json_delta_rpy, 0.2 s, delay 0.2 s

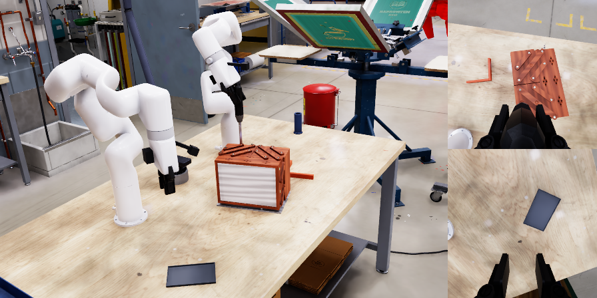R 400 -450 289, 0 0 -100, 88 -47 0, 34. L 301 64 397, 50 7 -86, 16 -99 1, 34. Camera 1299 -1315 907, -57 73 -39, 80 59 -7

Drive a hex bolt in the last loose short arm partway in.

{"left": {"position": {"x": -0.6, "y": 0.6, "z": -3.7}, "grip": 0.00}}
